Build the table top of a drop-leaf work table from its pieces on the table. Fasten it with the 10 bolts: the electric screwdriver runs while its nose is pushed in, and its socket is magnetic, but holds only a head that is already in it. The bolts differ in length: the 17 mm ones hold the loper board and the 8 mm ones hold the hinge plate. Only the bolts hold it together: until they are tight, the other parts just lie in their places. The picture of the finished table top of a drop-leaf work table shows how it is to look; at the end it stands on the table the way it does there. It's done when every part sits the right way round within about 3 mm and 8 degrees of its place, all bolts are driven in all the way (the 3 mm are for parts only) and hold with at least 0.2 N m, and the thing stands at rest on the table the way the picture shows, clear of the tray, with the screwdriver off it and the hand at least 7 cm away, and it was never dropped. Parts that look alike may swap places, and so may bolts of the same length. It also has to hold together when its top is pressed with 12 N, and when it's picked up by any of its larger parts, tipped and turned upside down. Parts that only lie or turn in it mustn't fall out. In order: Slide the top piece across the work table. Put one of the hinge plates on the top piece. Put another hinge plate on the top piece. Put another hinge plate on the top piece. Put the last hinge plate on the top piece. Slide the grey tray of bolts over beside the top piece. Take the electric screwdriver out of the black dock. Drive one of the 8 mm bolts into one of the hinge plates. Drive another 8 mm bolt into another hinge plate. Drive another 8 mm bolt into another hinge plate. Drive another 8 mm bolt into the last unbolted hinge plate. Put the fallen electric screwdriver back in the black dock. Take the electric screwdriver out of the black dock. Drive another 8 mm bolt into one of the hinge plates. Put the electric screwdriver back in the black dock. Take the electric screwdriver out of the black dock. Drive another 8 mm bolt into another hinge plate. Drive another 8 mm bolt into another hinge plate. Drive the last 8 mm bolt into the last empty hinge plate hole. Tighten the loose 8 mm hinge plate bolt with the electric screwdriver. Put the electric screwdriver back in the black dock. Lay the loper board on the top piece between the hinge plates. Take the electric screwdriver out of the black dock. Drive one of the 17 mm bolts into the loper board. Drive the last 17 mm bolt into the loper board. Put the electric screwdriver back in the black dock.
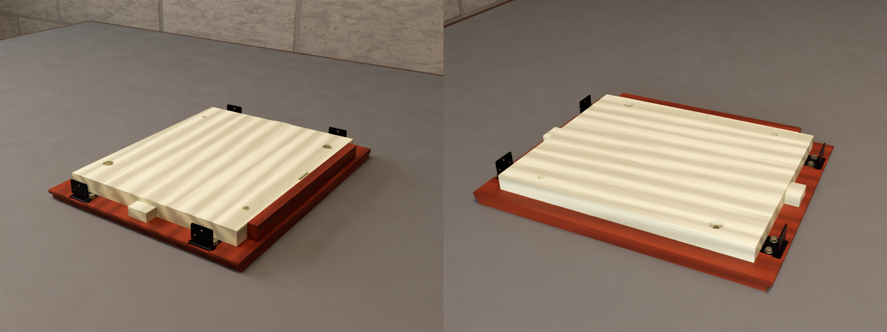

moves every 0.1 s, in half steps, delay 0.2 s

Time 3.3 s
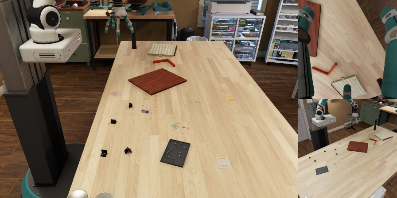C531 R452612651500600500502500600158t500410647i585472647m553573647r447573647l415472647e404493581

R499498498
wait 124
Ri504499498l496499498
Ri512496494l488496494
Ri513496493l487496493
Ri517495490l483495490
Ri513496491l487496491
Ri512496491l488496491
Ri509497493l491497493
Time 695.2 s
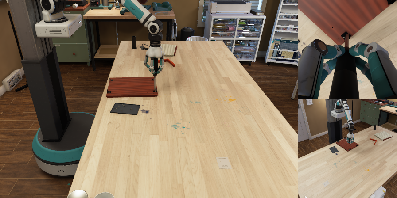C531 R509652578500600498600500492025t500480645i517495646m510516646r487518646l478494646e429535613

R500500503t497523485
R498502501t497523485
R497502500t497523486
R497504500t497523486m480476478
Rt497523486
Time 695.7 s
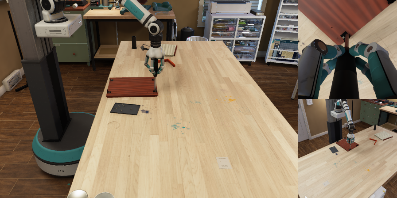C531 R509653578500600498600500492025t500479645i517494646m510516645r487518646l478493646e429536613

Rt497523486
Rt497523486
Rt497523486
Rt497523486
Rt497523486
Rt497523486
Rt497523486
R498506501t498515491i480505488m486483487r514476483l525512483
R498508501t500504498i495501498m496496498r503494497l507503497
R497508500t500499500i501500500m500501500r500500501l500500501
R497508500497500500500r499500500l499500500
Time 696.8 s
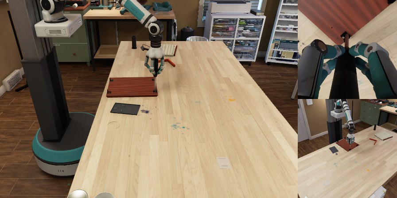C531 R509653578500600498600500492025t500479645i518494646m510516645r487518646l478493646e429537613

R496508498t500504498i491503496m495492496r506492495l511503495
Rt500515492i477507486m487480486r515479485l526508484
R497506500t500524485i466511474m480471475r522470474l537512473
Rt500525484i465511472m479471473r522469472l538513471
R496506501i466511473r521469473l537513472
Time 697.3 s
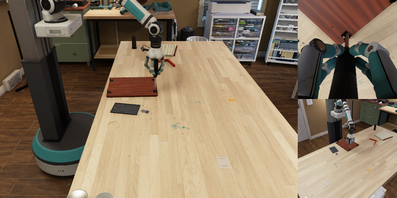C531 R509654578500600497600500492027t500478645i518494646m511516646r487519646l477492647e429537613

Rt500524485m479472474
hold
R493506501
hold
R496506501
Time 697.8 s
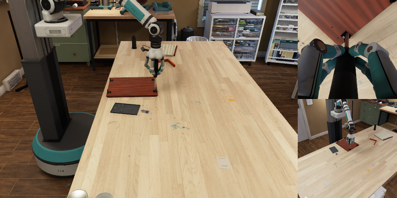C531 R509654578500600497600500492025t500479645i517494645m511515645r487518646l478492646e429537613

R498506501
R497506503
R494506502
R493506501
R492508499
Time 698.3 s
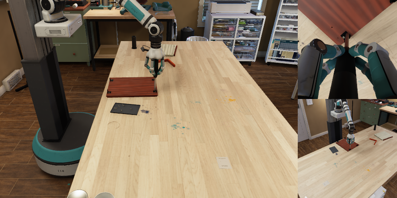C531 R509654578500600497600500492025t500479645i517494645m510515645r487518646l478492646e429537613

R493508498
R496508498l537513472
R497508500r520468473
R496510501498500501500
hold
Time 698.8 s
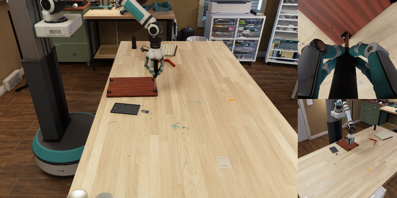C531 R509654578500600497600499492025t500479645i517495645m510516645r487518646l478493646e429537613

R496510501l537514472
hold
hold
hold
hold
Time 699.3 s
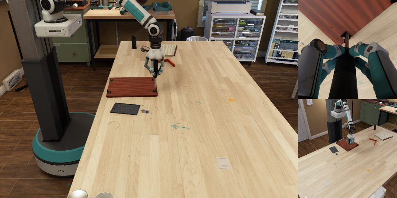C531 R509655578500600496600500492025t500479645i517494645m510516645r487518646l478493646e430537613

Rl537514471
R494510500
R494514500i468515473m475476474r515465473l538506472
R494516500i474523475m470483476r506462474l541491472
Rt500523485i476526476m468486477r502461474l541485472
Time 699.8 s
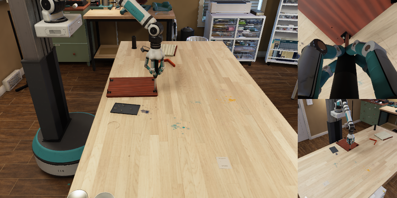C531 R509655578500600496600500493024t500480644i512486644m517508644r497522645l477505645e430537613

Ri476527476m467486477r502460474l541484473
Rt501523485i476528476m467487477r502460474l542483472
Rt501523485i476529475m467487477r502459473l543483471
Rt501524485i477530475m467487477l544483470
R493512498t500524485i471518474m477477475r516468474l540502473
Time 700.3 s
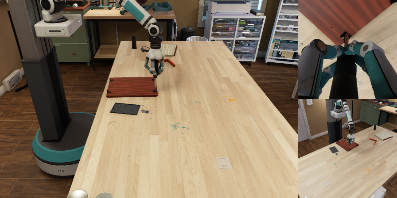C531 R509655578500600497600499493023t500480644i512487644m515508644r495521645l476503646e430538613

R493502498i471512475r521469473l543508471
R494494500i473501480m487474477r529473473l542518470
R494494500i472502479l543515470
Rr524470472l543512470
Ri470506477m480479477r518468474l544504471
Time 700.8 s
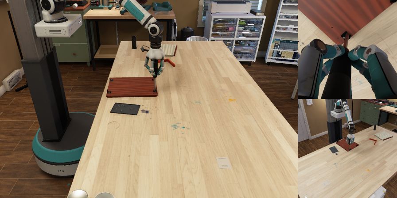C531 R509654578500600496600500492022t500479645i512498643m508511644r486518646l471495647e429537613

Rm477480476r515467474l543500471
Ri470508476m477481477r514467474l544500471
Rt500524484m477481477l544500471
hold
Rm477482477l544500470
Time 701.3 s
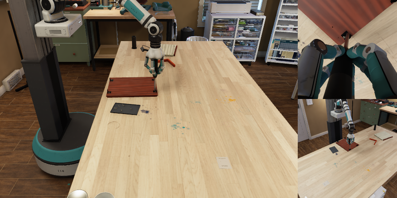C531 R509654578500600496600499492021t500479645i513494644m512508643r492520645l472500647e429536613

Rm476482477r514467474l545499470
Ri471508477m476482478
Rt500525484l545499470
Rm476483478r514467474
Rl545499470
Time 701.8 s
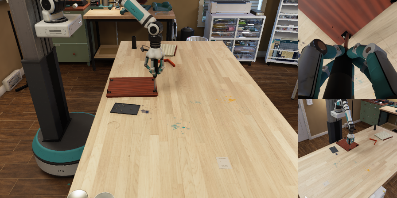C531 R509654578501600496600499493021t500479645i513495644m511508643r492519645l472499647e429536613

hold
Rt501525483m476483478
Rl546499469
Rm476484478
Rt501525484i471507478m476484479r514467475l546499469
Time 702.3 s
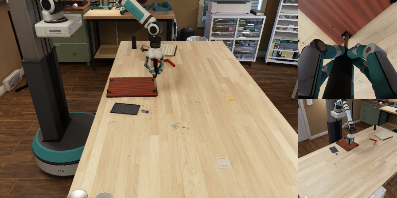C531 R509654578500600496600499493021t500479645i513495643m511509643r491519645l472498647e429536613

Rt501525484i471506478
Rt501525484l546499469
Rt501525484m476485479l546499469
Rt501525484
Rt501525483
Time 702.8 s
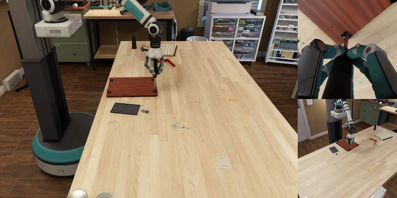C531 R509654578500600496600499493021t500479645i513495643m510509643r490519646l472497647e429536613

Rt501525484m476485480r514467475
Rt501525484
Rt501525484i471505479
Rt501525483m476486480l547500468
Rt501525483
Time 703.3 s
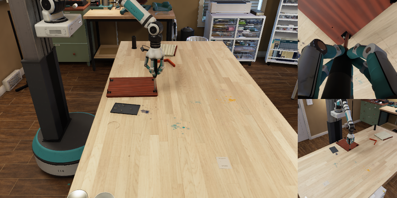C531 R509654578500600496600499493021t500479645i513495643m509509643r489518646l472496648e429536613

Rt501525484i472504479
Rt501525484m477486481
Rt501525483
Rt501525483i472503479l547502468
Rt501525483
hold
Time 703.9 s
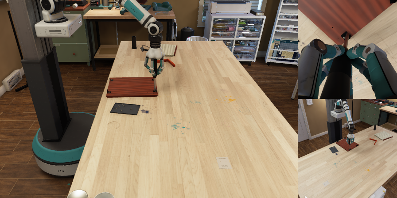C531 R509654578500600496600499492021t500479645i512494643m508510643r488518646l471495648e429536613

Rt501526483m477487482
Rt501526483i472503480
Rt501526483i472502480
Rt501526483
Rt501526483m478487482l547502467
Rt501526483
Rt501526483
Rt501526483i472502480m478488483
Rt501526483i472501480
Rt501526483
Rt501526483
Rt501526483
Rt501526483i473501481
Rt501526483l547503467
Rt501526483m478489484
R497502500501500502500t501526483i473500481
R494502490509500498500t501526483
R489502475519500494500
R484504463529500491500
R482506458533500490500
R482508458532500488500i473500481
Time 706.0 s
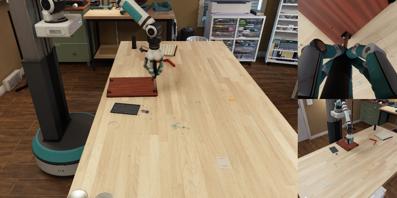C531 R508654575503600506600497492021t500478645i512494643m508510643r488518646l471495648e428537610

R483512462530500489500l548503466
R486510469526500490500m479490485
R489508478520500493500i473499482
R492502488512500495500
R496496495r515469476
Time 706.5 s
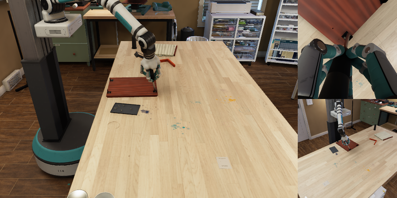C531 R505656566513594531599490490021t500478645i512494643m508510643r488518646l471495648e424546597

R496486498
R497480497t500526482i474499482m480490486
R497482497
hold
R498494501l548504465
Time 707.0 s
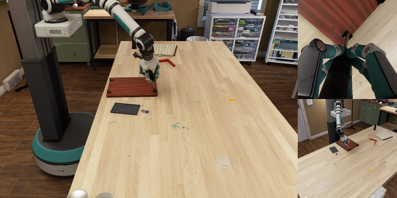C531 R504654564515592536599488490021t500478645i512493643m508510643r488517646l471494648e422547594

hold
Ri474499483m481491487
Rt500527482
Ri474498483
hold
hold
hold
Rm482491488
hold
hold
Rr515469476l548505464
Ri475498483
hold
hold
hold
hold
Rm483492489
Ri475499484
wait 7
Rr514469476l549505463
Rm484492490
hold
Ri476499484
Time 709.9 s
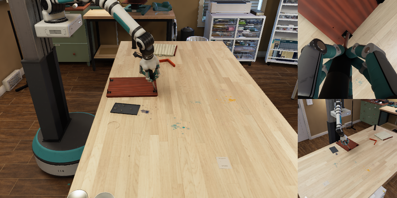C531 R504654564515592536599488490021t500478645i512493644m508510644r488517646l471494648e422547594

hold
hold
Rt499527481
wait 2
Rt499527481
Rt499527481
Rt499527481m485492490
Rt499527481r514468476
Rt499527481
Rt499527481
Rt499527481i476499485m485493491l549505462
Rt499527481
Rt499527481
Rt499527481
Rt499527481
Rt499527481
Rt499527481
Rt499528481
Rt499528481m486493491
R497492505t499527481
R494482521t499527481m486493492
R492468539t499528481i477499485
R487450559t499528481
R482440571t499528481
R482434580500498500500t499527481r513468476
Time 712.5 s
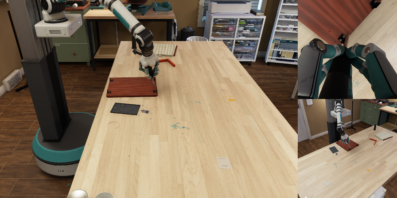C531 R503650570515592536599488490021t500478645i512493644m508510644r488517646l471494648e422541596

R483436584500496500500t499527481l549505461
R484442588499494498500t499528481
R481452591497492497500t499528481
R481460594495488497500t499527481
R481468596493484495500t499527481
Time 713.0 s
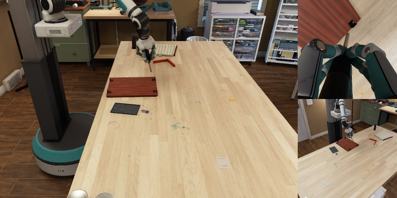C531 R499634592515592535599487493021t500478645i512493644m508510644r488517646l471494648e417519609

R481476596492480494500t499527481
R481484596492476494500t499527481m487494492
R480488599492476494500t499527481i477499486
R480490602492476494500t499527481
R482490601491474492500t499527481
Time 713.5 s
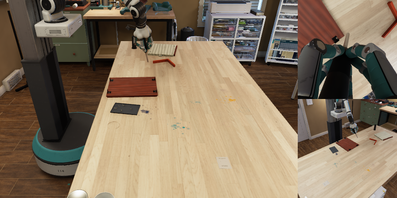C531 R494629616514594532598482509021t500478645i512493644m508510644r488517646l471494648e411505623

R483490600491474492500t499527481
R483490600492474494500t499527482
R482490601492474494500t499527482
R482492601492474494500t499527482
R480492599492474494500t499528481
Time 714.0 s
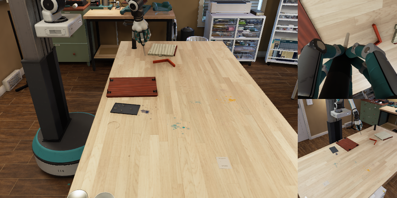C531 R490627643514595527591477534021t500478645i512493644m508510644r488517646l471494648e406498637

R480492599490476495500t499528481l549506461
R480490599490476495500t498527481
R480490599492474494500t498527481
R480490599492474494500t498527481i478500486
R483490600490474495500t498527481m488494493
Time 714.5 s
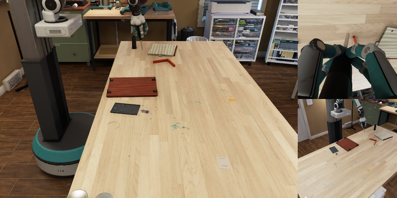C531 R485626674513597520578477559021t500478645i512493644m508510644r488517646l471494648e402495650

R483490600492474497500t498527481
R482492598492474497500t498527481
R481492596492474497500t498527481
R479490598492474497500t498527481
R479490598492474497500t498527481
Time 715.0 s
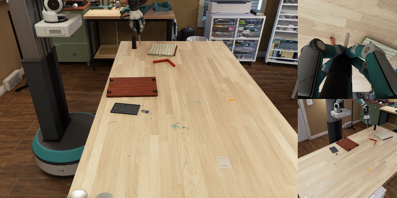C531 R480624702513598515560480578021t500478645i512493644m508510644r488517646l471494648e400496662

R480490599492474497500t498527481
R480492599493474498500t498527481
R480492599493474498500t498527481
R480492599493474498500t498527481
R482492598493474498500t498527481
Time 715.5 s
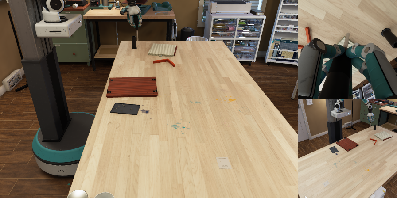C531 R475623729512599510538487591021t500478645i512493644m508510644r488517646l471494648e400499675

R482492598492474499500t498527481r512467476
R481492596492474499500t498527481
R481492596493474498500t498527481
R479492595493474498500t498527481
R480492592493474498500t498527481m489494493
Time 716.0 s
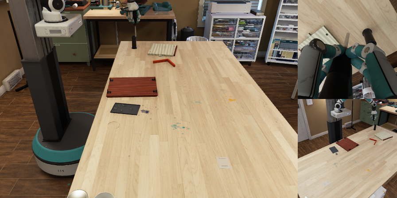C531 R471622757511599504514494599021t500478645i512493644m508510644r488517646l471494648e400508690

R483492581494478500500t498527481
R485494568494482500500t498527481
R489494555497486500500t498527481l549507460
R492494539497490500500t498527481
R496494517t498527481
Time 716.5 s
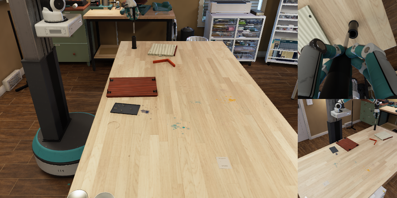C531 R467621779511599499494501600021t500478645i512493644m508510644r488517646l471494648e400521703

R497496503t498527481
Rt498527481
Rt498527482i479500487l549507461
Rt498527481
Rt498527481
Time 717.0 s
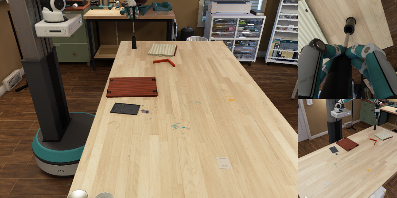C531 R466621783511599499491502600021t500478645i512493644m508510644r488517646l471494648e400525706

Rt498527481
Rt498527481m489494494
Rt498527481
Rt498527481
Rt498527481
Rt498527481
Rt498527481
Rt498527481
Rt498527481
Rt498527481
Rt498527481
Rt498527481
Rt498527481
Rt498527481
Rt498527481
R497498497t498527481
R497512497502498499500t498527481
R497530497t498527481
R497546497t498527481
R497556497t498527481
R497556497t498527481
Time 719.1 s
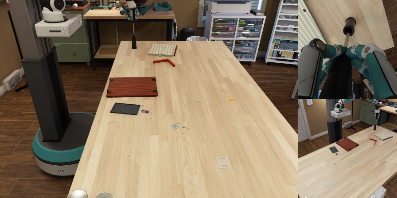C531 R466626783511599499490502599021t500478645i512493644m509510644r488517646l471494648e401526707

R497554497t498527481
R497552497t498527481
R497552497t498527481
R497552497t498527481m489493493
R497548497t498527481l548508460
